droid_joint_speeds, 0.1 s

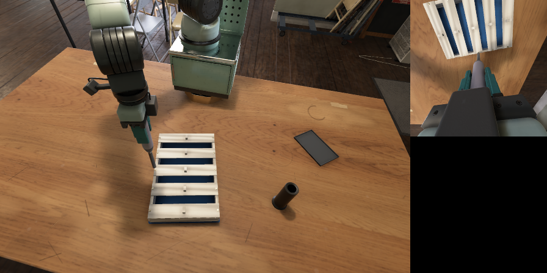R joints 40 45 53 103 -44 55 -72, 485 -58 235, 1 0 -100, 97 25 1, 30. Camera 777 154 651, -61 -11 -79, -22 97 4

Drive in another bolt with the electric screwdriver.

[-0.14, 0.13, -0.05, -0.25, -0.01, 0.10, -0.03, 1.00]
